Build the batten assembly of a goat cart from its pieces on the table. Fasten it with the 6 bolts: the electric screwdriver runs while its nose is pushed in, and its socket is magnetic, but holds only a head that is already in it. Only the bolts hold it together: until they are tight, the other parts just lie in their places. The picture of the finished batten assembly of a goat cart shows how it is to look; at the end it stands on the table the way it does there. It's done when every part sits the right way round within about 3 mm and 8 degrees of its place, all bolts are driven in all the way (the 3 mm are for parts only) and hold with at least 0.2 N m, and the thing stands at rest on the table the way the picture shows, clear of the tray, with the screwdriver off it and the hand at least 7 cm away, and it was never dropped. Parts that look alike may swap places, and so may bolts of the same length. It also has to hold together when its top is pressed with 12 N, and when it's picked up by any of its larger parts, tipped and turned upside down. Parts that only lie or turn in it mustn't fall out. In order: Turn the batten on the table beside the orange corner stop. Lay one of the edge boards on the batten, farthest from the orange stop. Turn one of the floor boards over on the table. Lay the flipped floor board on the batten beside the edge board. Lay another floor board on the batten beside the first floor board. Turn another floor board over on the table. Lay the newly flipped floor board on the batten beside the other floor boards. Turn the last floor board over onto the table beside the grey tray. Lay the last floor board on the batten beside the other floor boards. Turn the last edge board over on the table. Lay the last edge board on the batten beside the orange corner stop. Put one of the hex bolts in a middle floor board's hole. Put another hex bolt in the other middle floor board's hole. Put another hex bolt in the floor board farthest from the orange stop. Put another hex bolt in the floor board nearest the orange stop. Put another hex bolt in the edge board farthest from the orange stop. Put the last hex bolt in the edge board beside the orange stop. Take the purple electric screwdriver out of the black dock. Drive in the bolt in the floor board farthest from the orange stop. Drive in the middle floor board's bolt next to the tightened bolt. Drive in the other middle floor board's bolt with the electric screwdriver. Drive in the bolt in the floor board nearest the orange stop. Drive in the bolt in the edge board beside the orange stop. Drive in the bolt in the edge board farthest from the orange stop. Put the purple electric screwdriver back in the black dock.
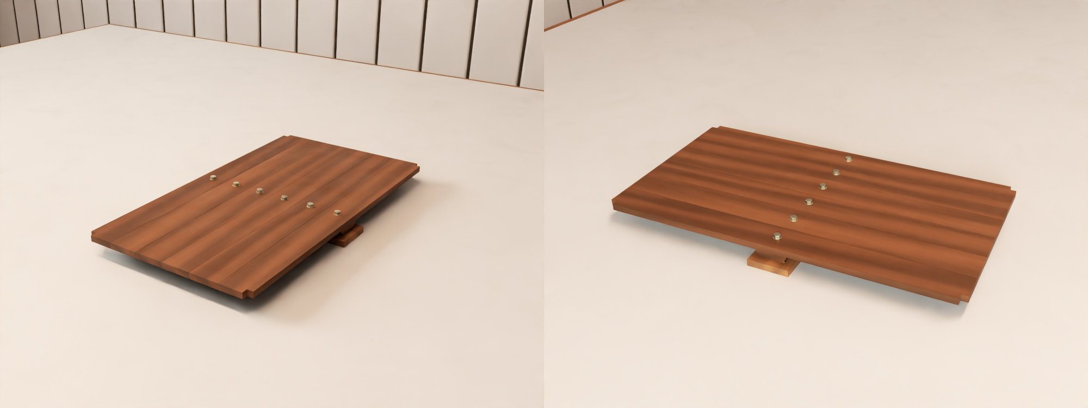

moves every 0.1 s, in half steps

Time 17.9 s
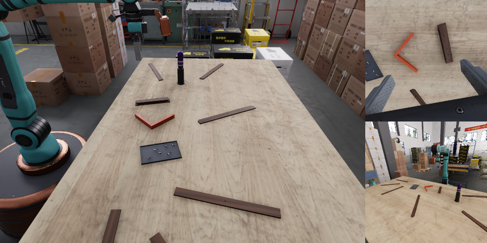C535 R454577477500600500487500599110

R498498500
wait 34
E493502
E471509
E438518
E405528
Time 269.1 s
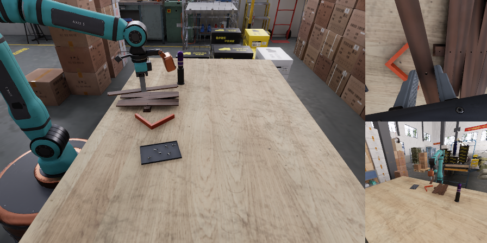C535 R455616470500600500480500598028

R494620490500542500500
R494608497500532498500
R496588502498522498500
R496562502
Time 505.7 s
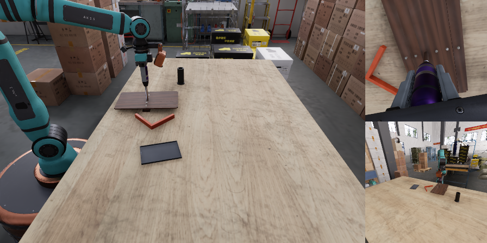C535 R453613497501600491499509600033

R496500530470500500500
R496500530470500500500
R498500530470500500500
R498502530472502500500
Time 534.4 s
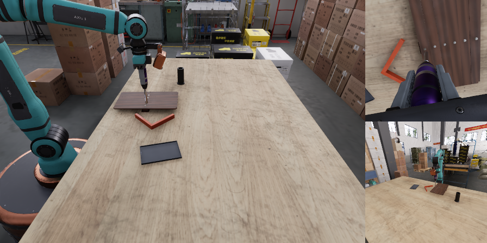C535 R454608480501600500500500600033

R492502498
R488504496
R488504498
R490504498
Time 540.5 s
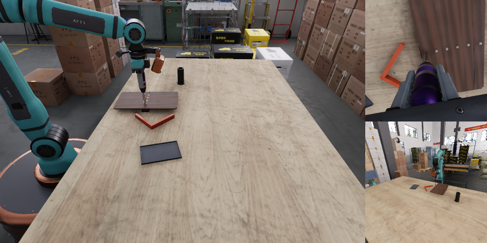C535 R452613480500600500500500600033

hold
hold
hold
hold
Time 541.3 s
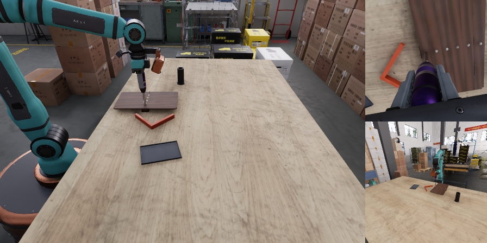C535 R452613480500600500500500600033

R498510500
R498516500
R498516500
R500518500
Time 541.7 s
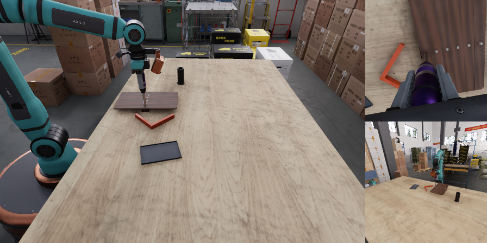C535 R452613480501600500500500600033

R500520500
hold
R498522500
hold
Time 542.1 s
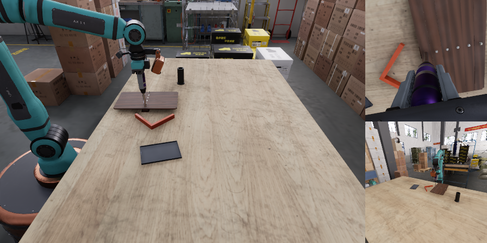C535 R452614480501600500500500600033

hold
hold
R500522500
hold
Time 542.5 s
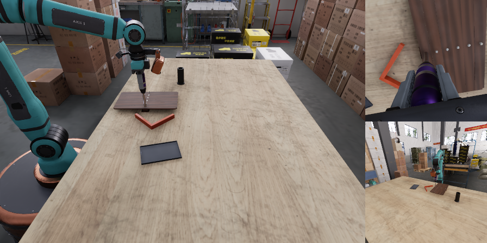C535 R452614480501600500500500600033

hold
R498522500
hold
R498522500
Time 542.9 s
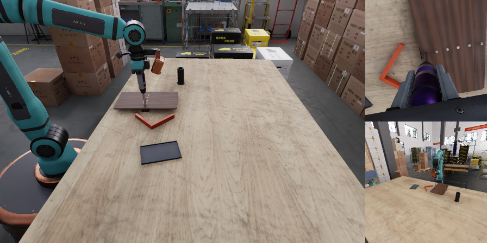C535 R452614480501600500500500600033

hold
R500524500
hold
hold
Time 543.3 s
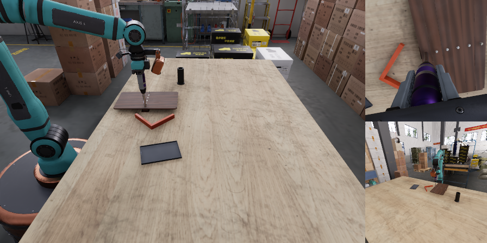C535 R452614480501600500500500600033

R498522500
hold
hold
hold
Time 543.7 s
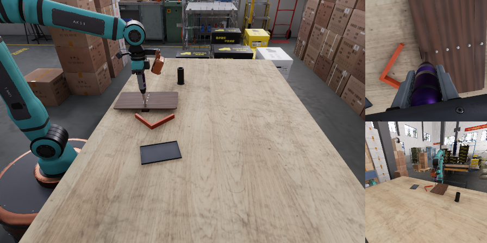C535 R452614480501600500500500600033

R500524500
hold
hold
hold
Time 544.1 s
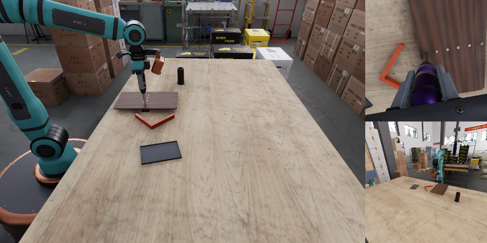C535 R452614480501600500500500600033

hold
hold
hold
hold
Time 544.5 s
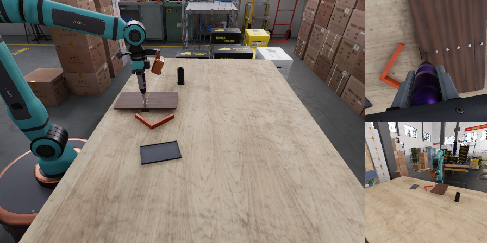C535 R452614480501600500500500600033

R498514500
R498498500
R498492500
hold
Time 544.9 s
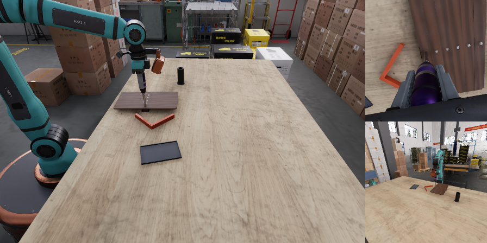C535 R452613480500600500500500600033

R498500498
hold
hold
R498500500
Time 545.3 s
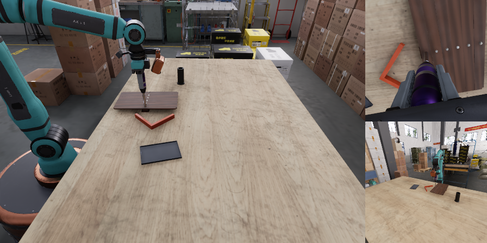C535 R452613480501600501500499600033

hold
hold
hold
hold
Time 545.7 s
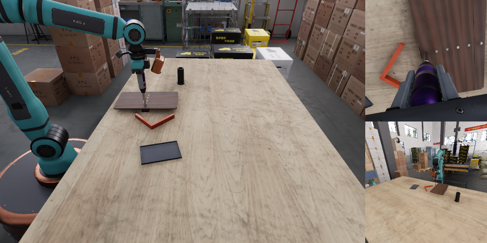C535 R452613480501600500500500600033

hold
hold
hold
hold
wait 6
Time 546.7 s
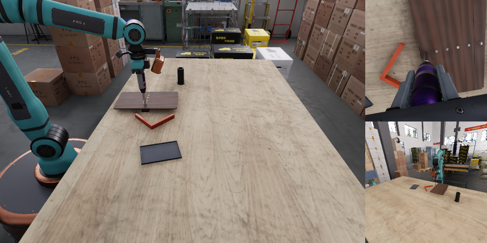C535 R452613480501600500500500600033

R500496502496500500500
R500494508490500500500
R500496516482500500500
R500498522476500500500
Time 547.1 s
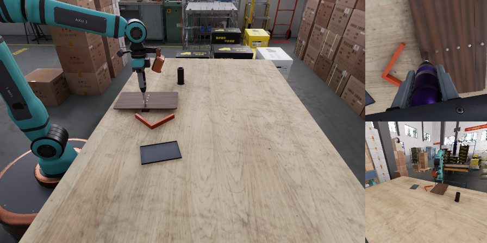C535 R452613481500600495500505600033

R500498528472500500500
R500500532470500500500
R500502534468500500500
R498504534470500502500
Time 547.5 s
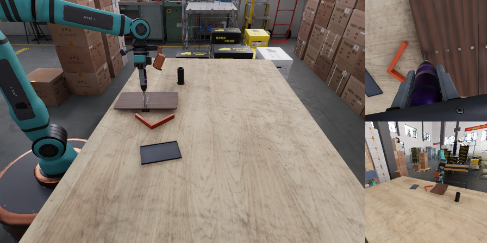C535 R452614487500596474500526596033

R500506530472500502500
R500506526478500502500
R500504520484500500500
R498500516488500500500
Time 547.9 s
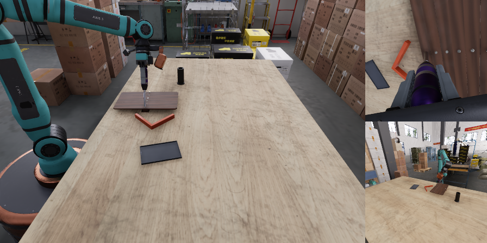C535 R453615491499591459499541591033

R498494510
R498490506
R498484506504500500500
R498480512510500500500
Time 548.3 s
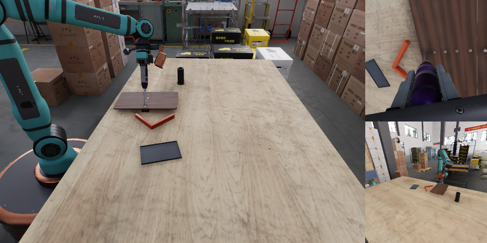C535 R452614493499591459499541591033

R502472526524500498500
R506468544534500498500
R507472564542500498500
R508480580542500498500
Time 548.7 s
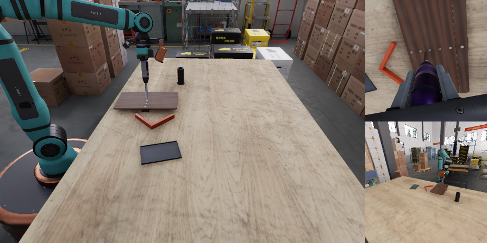C535 R453610499500597474499526597033

R510486584542500498500
R510486578538500498500
R508488560528500500500
R504492540520500500500
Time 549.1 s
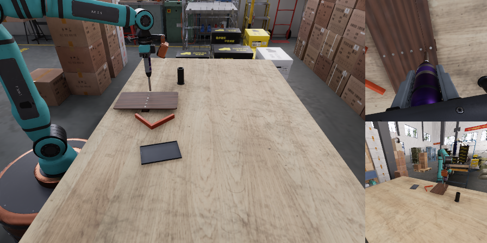C535 R455608513500600496500504600033

R500494520
hold
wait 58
R496498500
R494502498
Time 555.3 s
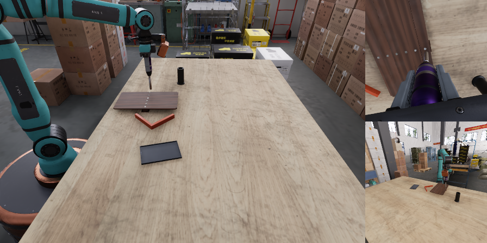C535 R455608515500600501499499600033

R490504498
R488504496
R488504496
R492506498
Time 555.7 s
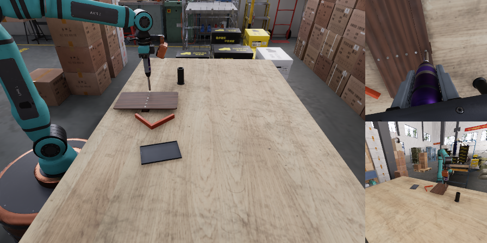C535 R454609515500600501500499600033

R494506500
R498506502
R498506500
R500506498
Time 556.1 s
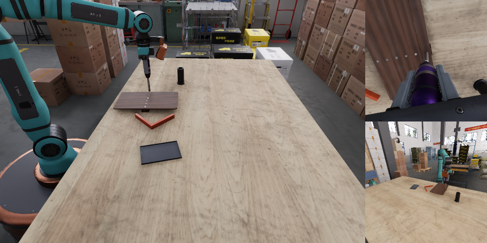C535 R453611515500600501499499600033

R500504498
hold
hold
hold
hold
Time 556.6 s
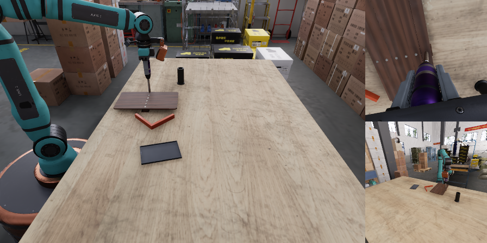C535 R454612515500600500500500600033

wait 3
R498496498
R498498498
R496498496
hold
hold
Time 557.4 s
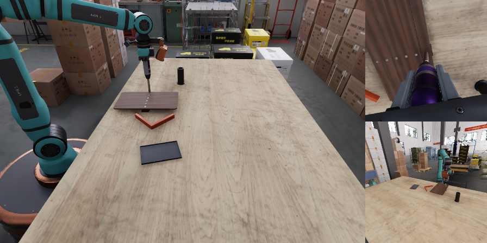C535 R453612515501600501499499600033

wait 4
R498498498
R498500498
R498502498
R498504498
hold
R498504498
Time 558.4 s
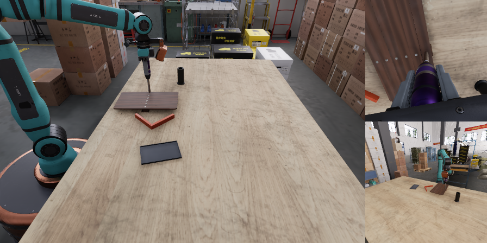C535 R453612515501600501499499600033

R498504498
hold
hold
R498504498
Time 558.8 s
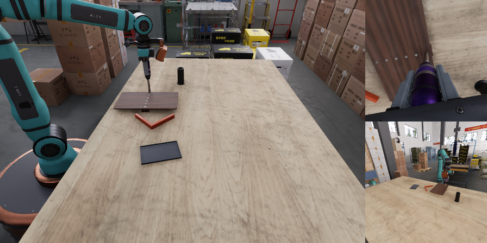C535 R453612515501600501499499600033

hold
R498506498
hold
hold
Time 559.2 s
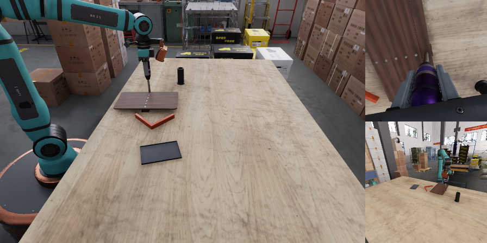C535 R453613515501600501499499600033

hold
hold
hold
hold
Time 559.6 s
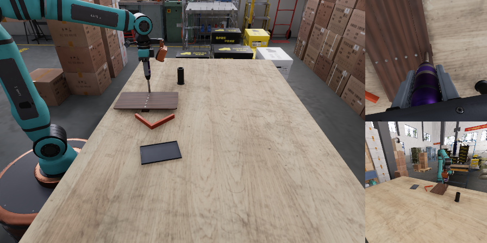C535 R453613515501600501499499600033

hold
hold
R498508498
R498514498
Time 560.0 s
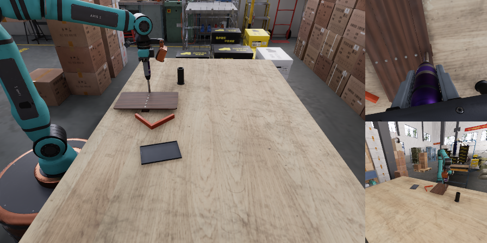C535 R453613515501600501499499600033

R498518498
R498518498
R498520498
R498522498
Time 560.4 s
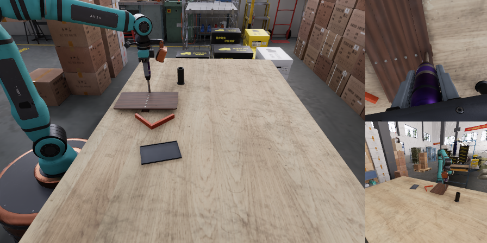C535 R453613515501600502499499600033

hold
R498524500
hold
hold
